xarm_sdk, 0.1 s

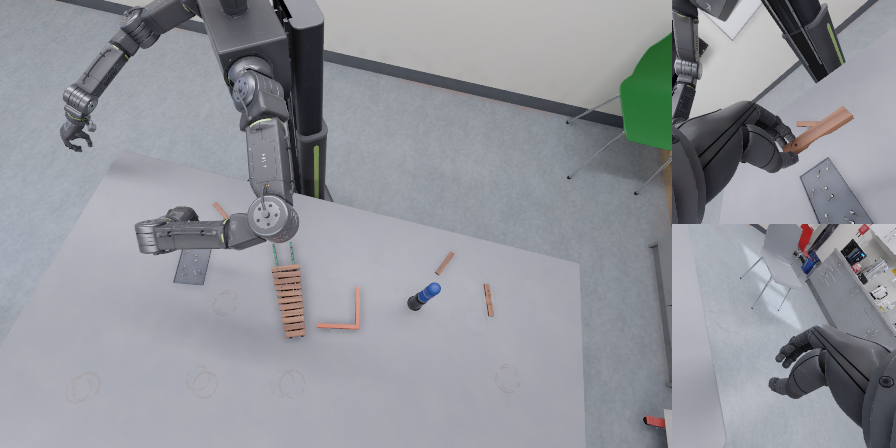R 650 -158 82, -1 -1 -100, 100 5 -1, 22, tips 12 22 104, 19 57 106, 5 56 106, -8 33 55, -18 32 50. L 355 333 188, 0 -1 -100, 45 89 0, 12, tips 12 -25 105, 21 -48 106, 6 -49 106, -9 -36 47, -18 -35 43. Base. Camera 168 836 1137, -19 -35 -92, -92 38 5
right.set_servo_cartesian([650.3, -157.6, 82.3, -179.3, 0.3, 92.7])
right.set_gripper_position(229)
right.move_thumb(12.5, 22.2, 104.4)
right.move_index(19.4, 56.5, 105.7)
right.move_middle(5.3, 56.4, 105.6)
right.move_ring(-8.5, 33.5, 55.3)
right.move_little(-18.0, 32.5, 50.2)
left.set_servo_cartesian([354.6, 332.8, 188.0, -179.7, 0.3, 153.3])
left.set_gripper_position(121)
left.move_thumb(12.3, -24.6, 104.6)
left.move_index(20.7, -48.0, 105.9)
left.move_middle(5.6, -49.4, 105.5)
left.move_ring(-8.9, -35.7, 46.8)
left.move_little(-18.3, -35.2, 42.8)
base.move(0.0, 0.0, 0.0)

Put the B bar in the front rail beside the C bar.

right.set_servo_cartesian([650.0, -156.8, 82.9, -179.3, 0.3, 92.7])
right.set_gripper_position(231)
right.move_thumb(12.7, 22.8, 104.5)
right.move_index(19.4, 56.7, 105.7)
right.move_middle(5.3, 56.3, 105.7)
right.move_ring(-8.5, 33.4, 55.4)
right.move_little(-17.9, 32.5, 50.3)
left.set_servo_cartesian([354.4, 333.6, 187.9, -179.7, 0.3, 153.3])
left.set_gripper_position(0)
left.move_thumb(14.1, -40.1, 100.1)
left.move_index(18.1, -39.4, 102.6)
left.move_middle(4.8, -42.0, 102.0)
left.move_ring(-8.6, -35.6, 46.8)
left.move_little(-17.9, -34.4, 43.0)
base.move(-47.6, 31.9, -0.2)
